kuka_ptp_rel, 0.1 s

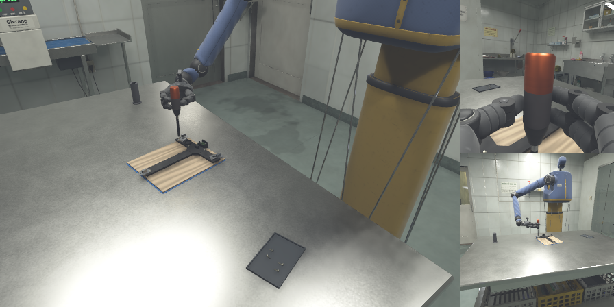R joints -3 68 -45 81 23 59 149, 599 -523 184, 56 83 0, 83 -56 0, 28, tips 0 -26 176, 15 25 178, -15 25 178. Torso joints 942. Base. Camera 1064 524 669, -48 -69 -54, -82 57 0

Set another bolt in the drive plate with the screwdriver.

PTP_REL {A1 -0.09, A2 0.12, A3 0.06, A4 0.27, A5 0.01, A6 -0.18, A7 0.00}
GRIP(13.1)
